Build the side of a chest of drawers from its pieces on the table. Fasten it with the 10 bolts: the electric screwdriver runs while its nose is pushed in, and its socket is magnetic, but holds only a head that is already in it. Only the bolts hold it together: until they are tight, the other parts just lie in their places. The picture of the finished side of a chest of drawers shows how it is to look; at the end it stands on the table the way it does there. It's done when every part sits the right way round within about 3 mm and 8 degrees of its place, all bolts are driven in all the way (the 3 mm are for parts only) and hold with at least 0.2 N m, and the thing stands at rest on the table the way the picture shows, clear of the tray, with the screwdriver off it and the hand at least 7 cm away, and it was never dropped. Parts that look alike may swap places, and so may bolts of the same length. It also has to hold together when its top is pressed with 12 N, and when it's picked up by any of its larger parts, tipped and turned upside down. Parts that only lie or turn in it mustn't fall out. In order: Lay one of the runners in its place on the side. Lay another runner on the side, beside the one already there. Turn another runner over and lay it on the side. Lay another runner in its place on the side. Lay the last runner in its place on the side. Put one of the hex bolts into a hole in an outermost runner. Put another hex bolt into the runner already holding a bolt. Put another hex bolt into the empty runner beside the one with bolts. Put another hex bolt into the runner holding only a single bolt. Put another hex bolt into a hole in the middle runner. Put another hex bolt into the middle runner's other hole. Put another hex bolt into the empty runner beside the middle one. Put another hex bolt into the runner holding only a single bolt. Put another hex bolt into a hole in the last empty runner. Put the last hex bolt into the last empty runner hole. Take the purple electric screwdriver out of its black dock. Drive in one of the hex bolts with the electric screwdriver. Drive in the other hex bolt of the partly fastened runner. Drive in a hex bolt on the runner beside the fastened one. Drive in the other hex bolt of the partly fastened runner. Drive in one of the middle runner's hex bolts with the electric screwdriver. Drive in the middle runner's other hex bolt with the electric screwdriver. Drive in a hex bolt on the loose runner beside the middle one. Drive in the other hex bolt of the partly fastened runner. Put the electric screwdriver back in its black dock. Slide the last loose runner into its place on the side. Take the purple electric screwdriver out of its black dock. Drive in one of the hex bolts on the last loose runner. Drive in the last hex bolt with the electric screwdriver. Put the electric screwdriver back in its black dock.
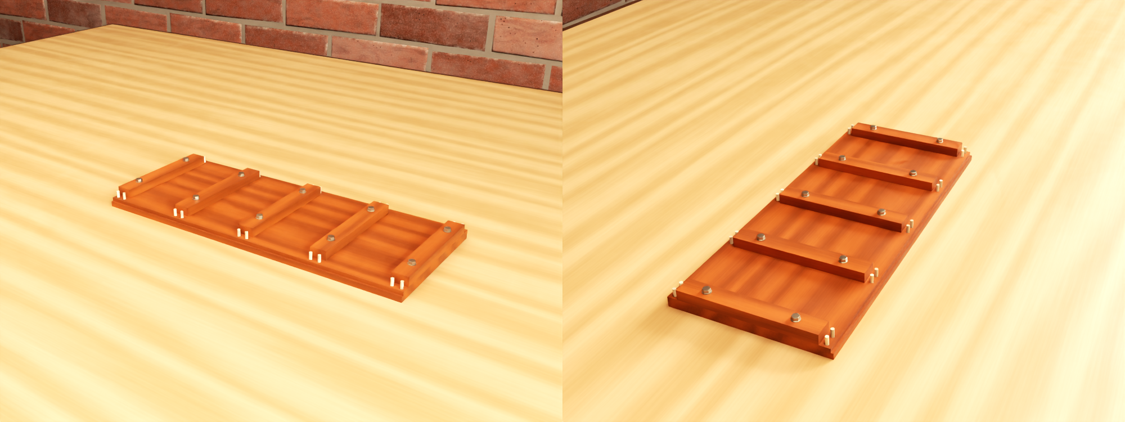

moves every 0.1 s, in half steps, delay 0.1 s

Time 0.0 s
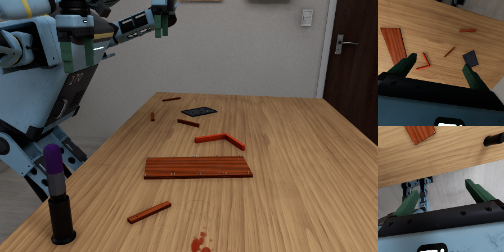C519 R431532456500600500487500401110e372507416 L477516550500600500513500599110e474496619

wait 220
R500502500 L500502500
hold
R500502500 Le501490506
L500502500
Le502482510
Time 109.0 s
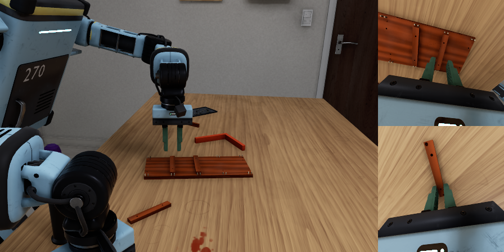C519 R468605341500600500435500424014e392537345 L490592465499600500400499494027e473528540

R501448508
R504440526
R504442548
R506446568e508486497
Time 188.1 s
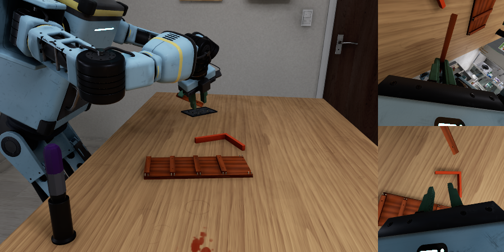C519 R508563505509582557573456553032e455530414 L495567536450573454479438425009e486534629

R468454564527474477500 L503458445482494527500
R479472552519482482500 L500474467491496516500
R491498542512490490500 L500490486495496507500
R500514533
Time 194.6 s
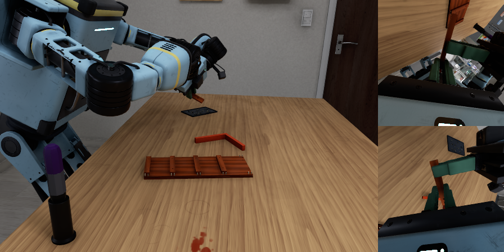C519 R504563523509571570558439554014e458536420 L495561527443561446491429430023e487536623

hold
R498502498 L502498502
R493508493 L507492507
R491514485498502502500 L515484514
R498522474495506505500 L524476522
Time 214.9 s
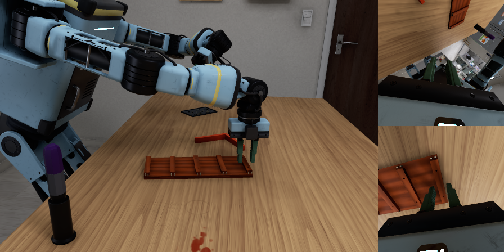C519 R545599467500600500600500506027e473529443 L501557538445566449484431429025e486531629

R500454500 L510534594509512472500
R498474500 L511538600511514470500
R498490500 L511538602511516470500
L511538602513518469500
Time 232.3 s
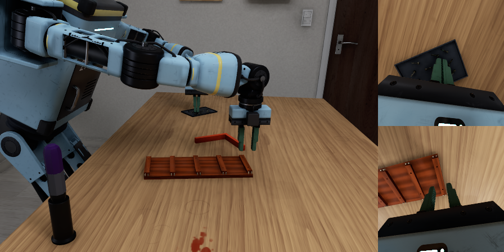C519 R545592467500600500600500506027e473527441 L512605611500594465400500500002e451527668

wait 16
L502502500
R499498504500502500500 L502496500
R493498509502504500500 L500486500
R483494521505510495500e490496475 L499470494500496502500
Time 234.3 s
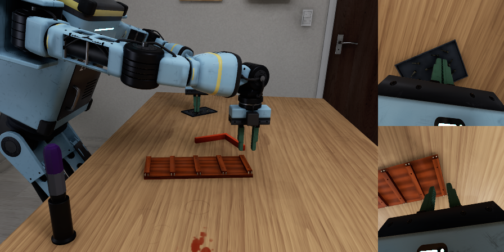C519 R545591468500600500600500504027e473527440 L512604611500594466400500500002e450527668

R474490537509516492488 L499460484499488506500
R466486548512522490500 L499464462499472516500
R460488553512526490500 L499480435499454529500
R459484556514526489500 L502486415501442538500
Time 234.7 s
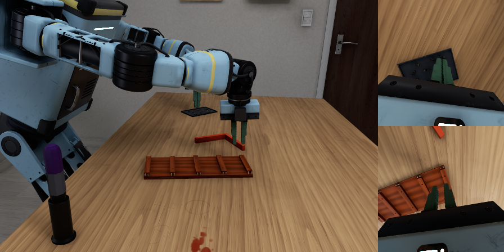C519 R538589477508599507599493489015e469527432 L512597603496593465403488480002e454526666

R461484557516526489500 L502488404501436542500
R461486557517526491500e485506474 L501488402504432544500
R461486557517526491500 L500490405505432544500e558518449
R461484557517526491500 L500490407510432545500
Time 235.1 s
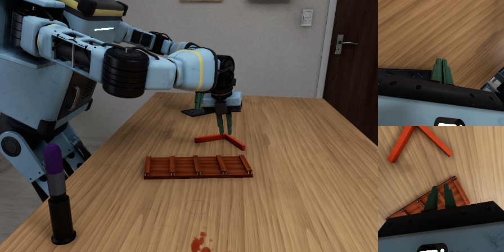C519 R530585490519597516594487469015e465529426 L512595582484591462432462438002e466532656

R461482555519524493500 L500486405512432547500
R461484555519524495500 L500488403514434546500
R461484555519524495500 L502488404516434546500
R461484557519524493500 L502490406518434546500
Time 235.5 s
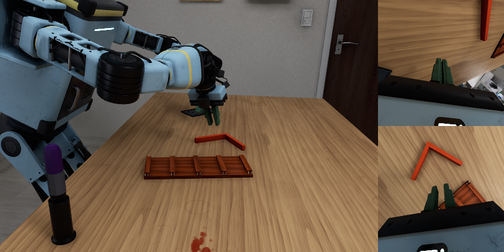C519 R521582502527593525586488450015e463532424 L512592562472587460485455412002e478535642

R461482557521524494500 L502488404520436547500
R461484557521524494500 L501486402522438547500
R461484555521524494500 L500488403524438547500
R460484553522522496500 L501490409526442544500
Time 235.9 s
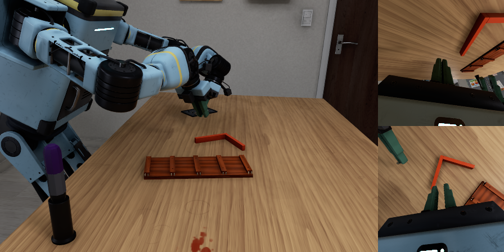C519 R513578514537587533575493434015e462537426 L512589541461582459540475412002e487537624

R464484551520518497500 L500492419525450540500e527494420
R478494540514514498500 L500494441517464530500
R493506528508508499500 L502496467509480517500
R503514518504504501500 L500500488505490507500
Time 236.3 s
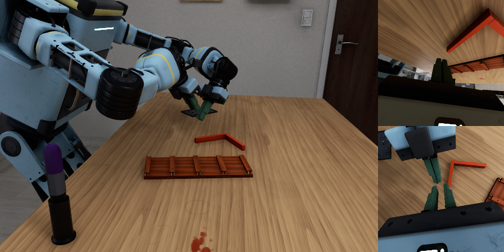C519 R508576523543582538567499426015e462542429 L512588528454578458566498425002e490536611

R508516511
R505512505 L500500500500500500500
hold
R500500500
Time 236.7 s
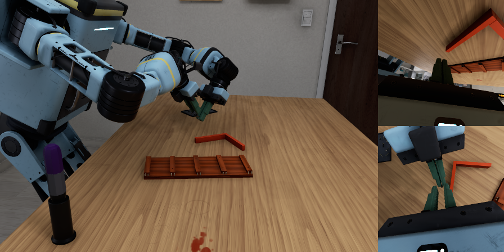C519 R509579525542582538567500426015e462543431 L512588527454578458567500426002e491536611

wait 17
R500502500
R502504502
R505510503
R507520507e503504506
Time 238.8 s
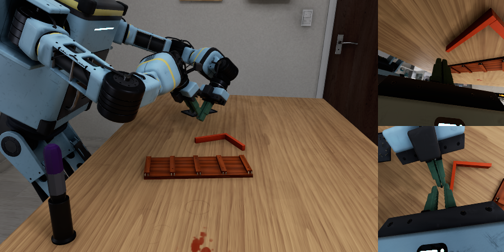C519 R509580525542582538567500426015e462544431 L512588527454578458567500426002e491536611

R510524509
R509518507500500498500
R505510503
R502506502
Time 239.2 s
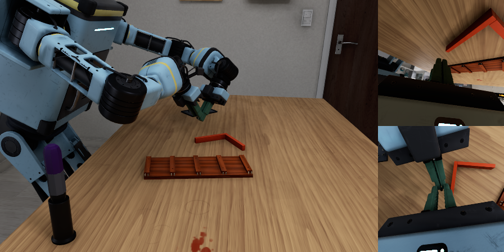C519 R511584526543582538567500426015e462545432 L512588527454578458567500426002e491536611

hold
hold
R500500500500500500485
hold
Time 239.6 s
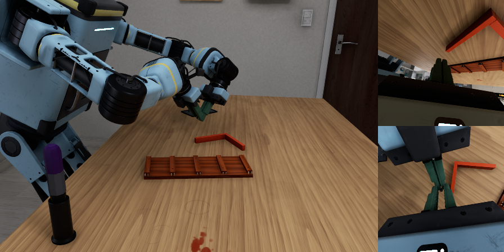C519 R511584526543582538567500426008e462545433 L512588527454578458567500426002e491536611

hold
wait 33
L500500500500500500514
L500500500500500500509
hold
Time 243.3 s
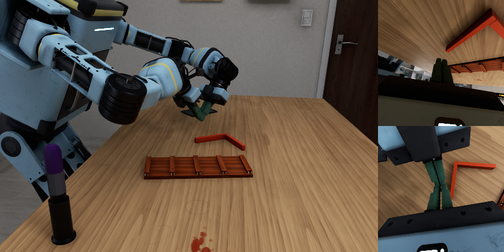C519 R511584526543582538567500426006e462545433 L512588527454578458567500426013e491536611

hold
hold
R495494497 L505494505
R492488491 L510490510
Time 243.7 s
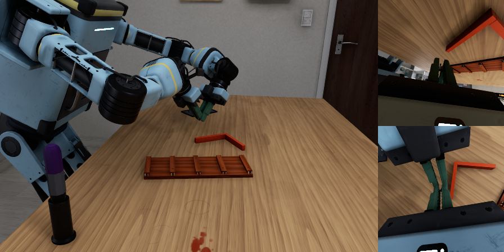C519 R511584526543582538567500426006e462545432 L512588528454578458567500426011e491536611

R503490481498500502500 L516486522
R515498469497500505500 L516488536504502497500
R536504451491500510500 L512496561507504491500
R554510434488500512500 L504506583508506486500
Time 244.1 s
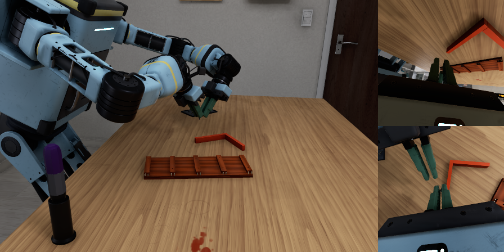C519 R514583519540584536567500426006e462542429 L515585535456581460566499425011e490533616

R562512422486500515500 L499512598509506484500
R563514418486500515500 L498516604511506482500
R565514416486500515500 L498516608513508482500
R565514416486500515500e515472504 L498514608513510482500
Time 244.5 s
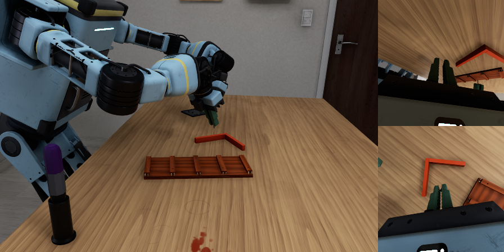C519 R528586502530591527567500426006e463537427 L515588557465589469562497422011e485530633

R563514418487500517500 L498514608513508482500
R563512418484500515500 L498514608513508482500
R557512427486502513500 L500514608513510483500e460476560
R550514437488502512500 L502512607513510483500
